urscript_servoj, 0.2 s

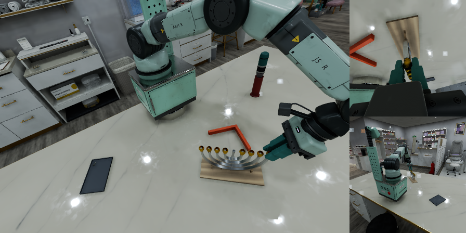R joints -16 67 2 60 -17 82 -23, 528 71 897, -35 -38 -86, 73 -68 0, 17. Camera 637 -253 1330, -67 29 -68, 51 84 -15
servoj([-0.2759, 1.1658, 0.0428, 1.0408, -0.2998, 1.4281, -0.3960])
rq_move(209)

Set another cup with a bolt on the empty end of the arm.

servoj([-0.2769, 1.1635, 0.0429, 1.0460, -0.2994, 1.4256, -0.3942])
rq_move(171)
